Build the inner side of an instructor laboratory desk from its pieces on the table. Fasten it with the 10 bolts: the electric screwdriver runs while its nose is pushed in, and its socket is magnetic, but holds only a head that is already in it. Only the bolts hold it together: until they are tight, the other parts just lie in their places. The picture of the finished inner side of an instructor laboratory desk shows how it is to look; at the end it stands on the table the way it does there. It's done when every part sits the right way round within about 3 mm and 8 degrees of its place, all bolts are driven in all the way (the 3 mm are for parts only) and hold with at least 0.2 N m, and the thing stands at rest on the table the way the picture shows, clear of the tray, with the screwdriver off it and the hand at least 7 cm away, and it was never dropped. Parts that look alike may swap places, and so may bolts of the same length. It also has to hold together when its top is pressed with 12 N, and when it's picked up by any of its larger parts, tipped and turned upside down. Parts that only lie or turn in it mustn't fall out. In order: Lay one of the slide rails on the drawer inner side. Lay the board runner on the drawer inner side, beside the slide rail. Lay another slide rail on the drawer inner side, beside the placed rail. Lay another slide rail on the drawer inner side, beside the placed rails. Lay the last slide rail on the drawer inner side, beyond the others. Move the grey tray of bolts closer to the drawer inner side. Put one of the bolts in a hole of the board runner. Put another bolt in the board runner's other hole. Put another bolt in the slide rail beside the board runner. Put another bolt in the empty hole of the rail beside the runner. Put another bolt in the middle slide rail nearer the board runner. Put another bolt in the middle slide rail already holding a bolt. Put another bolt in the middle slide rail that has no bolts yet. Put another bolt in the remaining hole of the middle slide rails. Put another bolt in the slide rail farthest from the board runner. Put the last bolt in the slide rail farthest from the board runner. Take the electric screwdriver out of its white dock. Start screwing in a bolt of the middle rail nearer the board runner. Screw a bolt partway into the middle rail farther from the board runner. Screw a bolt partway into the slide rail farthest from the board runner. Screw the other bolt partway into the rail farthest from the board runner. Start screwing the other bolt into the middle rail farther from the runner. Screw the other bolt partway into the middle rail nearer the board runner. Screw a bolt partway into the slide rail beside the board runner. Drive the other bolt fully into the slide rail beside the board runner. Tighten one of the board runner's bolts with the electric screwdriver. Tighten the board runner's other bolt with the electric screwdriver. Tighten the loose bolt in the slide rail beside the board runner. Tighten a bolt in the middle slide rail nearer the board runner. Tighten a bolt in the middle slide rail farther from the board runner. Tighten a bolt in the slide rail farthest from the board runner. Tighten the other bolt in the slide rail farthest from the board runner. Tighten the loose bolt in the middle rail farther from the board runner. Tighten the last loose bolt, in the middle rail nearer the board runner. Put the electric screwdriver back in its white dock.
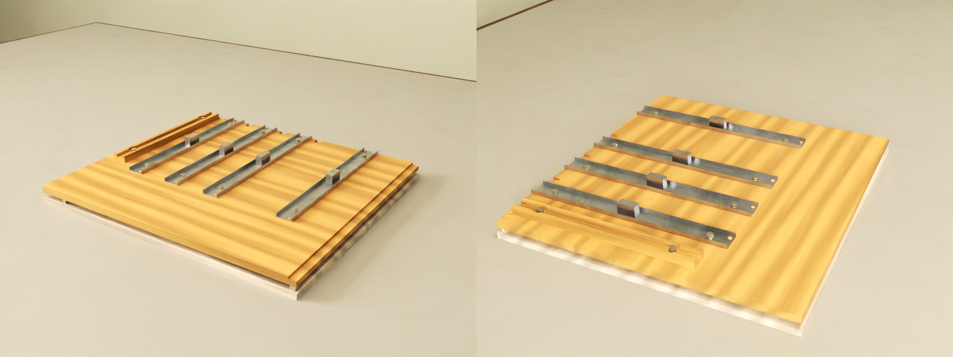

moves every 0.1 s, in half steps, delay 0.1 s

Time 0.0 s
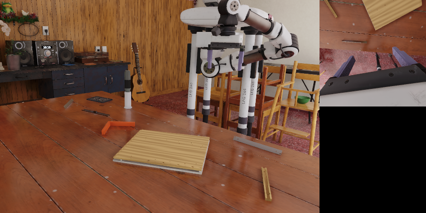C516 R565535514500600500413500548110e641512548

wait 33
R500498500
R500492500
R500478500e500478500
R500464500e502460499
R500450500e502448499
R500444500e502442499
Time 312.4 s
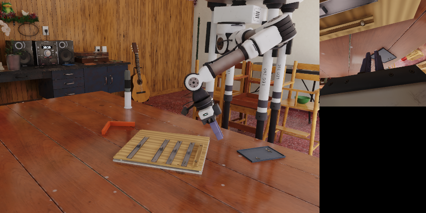C516 R564594477555582485526500597011e606495496

R593504469486500447500
R574518476489500455500
R554530484492500469500
R529538491495500482500
R509534496
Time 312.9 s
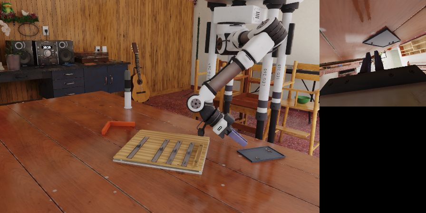C516 R581599471579558479525500597011e598502494

R502520499
hold
hold
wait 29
R506502500500502500500e498494501
R520506497500506500500
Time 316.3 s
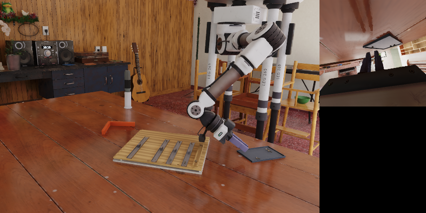C516 R581602471579557479525500597011e598503493

R529508493500510500500
R536512493500512500500
R536516493500512500500e539512507
R532520494500510500500e541522506
R524520495500506500500
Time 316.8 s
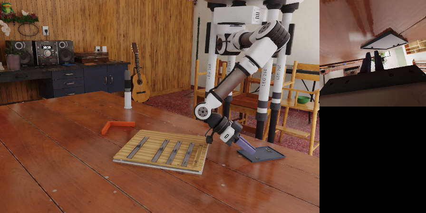C516 R589605470577557472534500594011e605505495

R513518495500504500500
R504516499
hold
hold
hold
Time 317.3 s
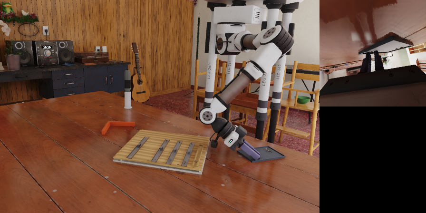C516 R592608469576557470536500593011e606506494

hold
hold
hold
R502500499500500500497
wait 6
R500502500500500500497
hold
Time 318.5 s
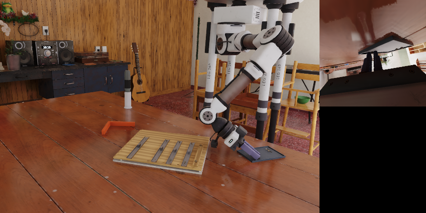C516 R592608469576557470536500593006e606506495

hold
R498502501500500500504
hold
hold
R500502500
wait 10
R500486500
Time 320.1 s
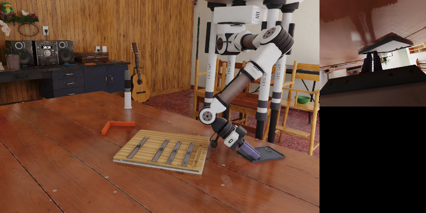C516 R592608469577557470536500593006e606507494

R500462500
R484440498503500507500
R457432495507498519500
R427446489511496530500
R402470484515496539500
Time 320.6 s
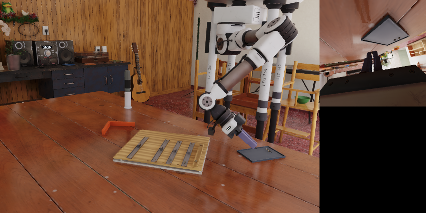C516 R583595468569567474535500594006e610496497

R388492481515496546500e504500500
R383504480517496549500
R383508480515498550500
R381508481515498550500
R381506481515496550500e496540495
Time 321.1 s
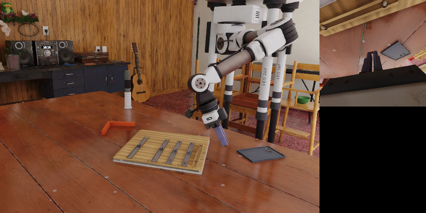C516 R553594464536593488533500595006e610501496

R381506481515496550500
R380504482515496550500
R378502484515496550500e487554494
R380504484513496551500
R381504481513496551500
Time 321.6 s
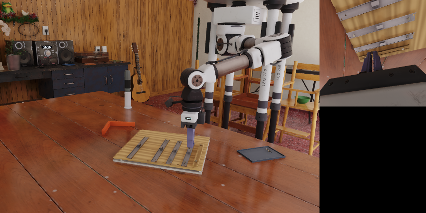C516 R522595460493600502529500596006e606514494

R388508483512496547500e473564497
R403512486511496541500
R428520491508498531500
R455530496505498519500
R480530497
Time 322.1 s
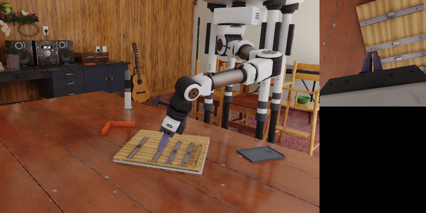C516 R500598457462592511527500596006e600529495

R493516498499500503500
hold
hold
hold
hold
hold
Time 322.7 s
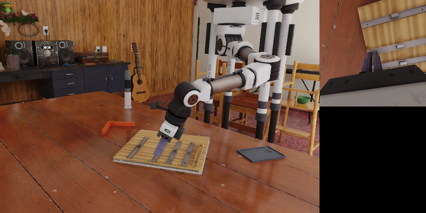C516 R500600457461592511527500596006e600531495

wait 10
R498506501
R498512501
R501516502
R501512502
R500508500
R500504500
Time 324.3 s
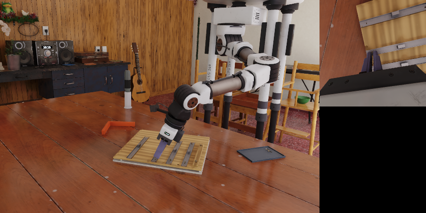C516 R499603457461591511527500596006e599532495

R500504500e498496501
R502504499
R500504500
R500504500
R499504498
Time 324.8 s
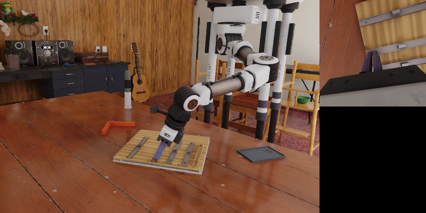C516 R500604457461591511527500596006e599532495

hold
hold
hold
hold
hold
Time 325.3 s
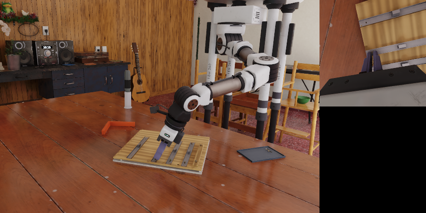C516 R499604457461591511527500596006e599532495

hold
hold
R500500500
R500496500
R499496498
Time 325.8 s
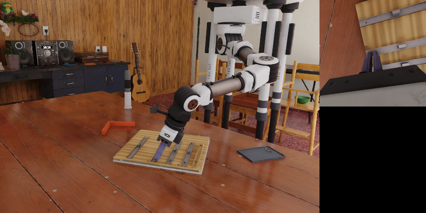C516 R499604457461591511527500596006e599532495

hold
R499500498
R500502500
R500504500
R500506500
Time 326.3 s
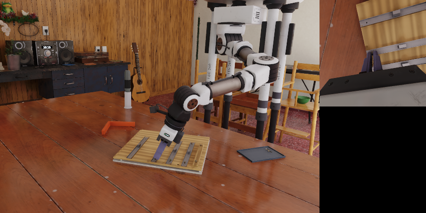C516 R499604457461592511527500596006e599532495

hold
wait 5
R500500500500500500515
R500500500500500500505
hold
hold
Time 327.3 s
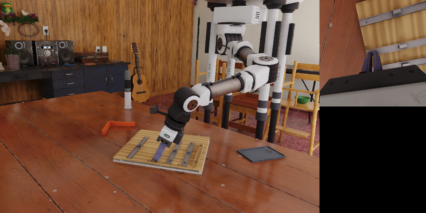C516 R499604457461592511527500596013e598532495

R500500500500500500495
hold
hold
hold
hold
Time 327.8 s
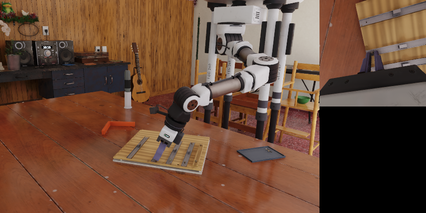C516 R499604457461592511527500596015e598532495

R500500500500500500496
hold
hold
R500500500500500500506
hold
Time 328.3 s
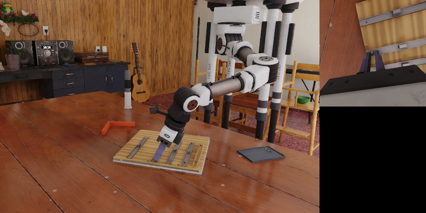C516 R499604457461592511527500596011e598532495

hold
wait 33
R502494499
R505474502499500498500
R520456507499500492500e518462495
R553456520497500480500
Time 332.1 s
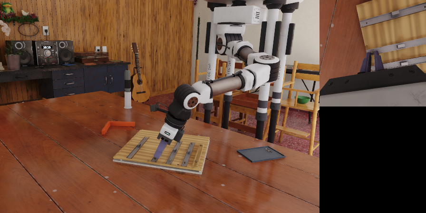C516 R501599457463592510527500596011e600529495

R583468532492500469500
R602482538489500461500e544430503
R607494540490500457500
R610500541489502455500
R610500541489502455500e522440507
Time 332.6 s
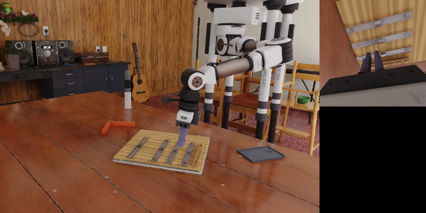C516 R523595465491600502527501596011e609515495

R612500541489500455500
R610500541490500457500e512446508
R612502541492500456500
R612498541491500454500
R612494541489502455500e500458506
